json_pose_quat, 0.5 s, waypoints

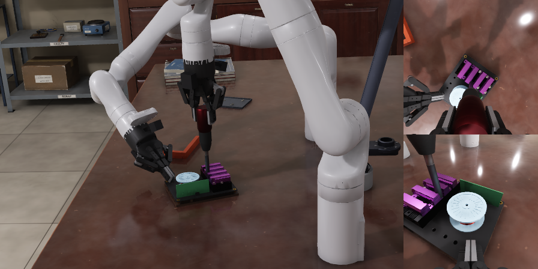R 475 -5 798, -61 51 -61, 63 77 1, 0. L 365 17 968, -2 -5 -100, -84 54 -1, 37. Camera 175 1571 1524, 12 -92 -36, -99 -10 -7
{"right": {"position": [0.475, -0.005, 0.798], "rotation": [0.412, -0.301, -0.847, -0.152], "gripper": 0.000}, "left": {"position": [0.365, 0.017, 0.968], "rotation": [0.019, 0.480, -0.877, 0.016], "gripper": 0.037}}

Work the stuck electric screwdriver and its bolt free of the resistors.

{"right": {"position": [0.477, -0.011, 0.774], "rotation": [0.398, -0.311, -0.851, -0.143]}, "left": {"position": [0.365, 0.017, 0.970], "rotation": [0.029, 0.480, -0.877, 0.012], "gripper": 0.028}}
